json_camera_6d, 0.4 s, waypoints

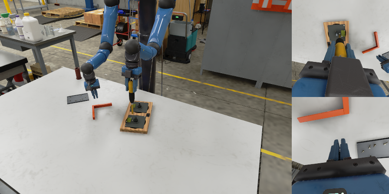R -352 -6 1353, 7 77 63, -96 23 -17, 7. L -79 -43 1038, -6 90 42, -93 -21 30, 31. Base. Camera 791, 1 -83 -55
{"right": {"position": [-0.352, -0.006, 1.353], "rotation": [0.275, 0.594, -0.756, -0.959, 0.229, -0.169], "gripper": 0.007}, "left": {"position": [-0.079, -0.043, 1.038], "rotation": [-0.361, 0.376, -0.854, -0.931, -0.206, 0.303], "gripper": 0.031}, "base": [0.000, 0.000, 0.000]}

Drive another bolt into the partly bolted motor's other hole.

{"right": {"position": [-0.434, -0.031, 1.398], "rotation": [0.046, 0.833, -0.552, -0.999, 0.032, -0.035], "gripper": 0.009}, "left": {"position": [-0.078, -0.044, 1.038], "rotation": [-0.360, 0.376, -0.854, -0.931, -0.205, 0.302], "gripper": 0.000}, "base": [0.000, 0.000, 0.000]}
